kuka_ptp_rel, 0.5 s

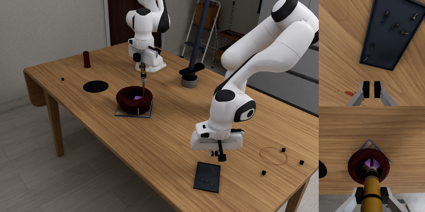R joints 36 -2 14 137 1 44 49, 377 15 230, 1 2 -100, 0 100 2, 29. L joints -100 40 64 140 -61 41 -115, 453 569 70, -3 -4 -100, 79 -62 0, 8. Camera 1236 1090 859, -57 -63 -53, -75 66 3

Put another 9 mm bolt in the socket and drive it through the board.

R: PTP_REL {A1 -0.12, A2 -0.05, A3 -0.09, A4 0.07, A5 0.01, A6 -0.03, A7 -0.21}
R: GRIP(0.0)
L: GRIP(9.0)
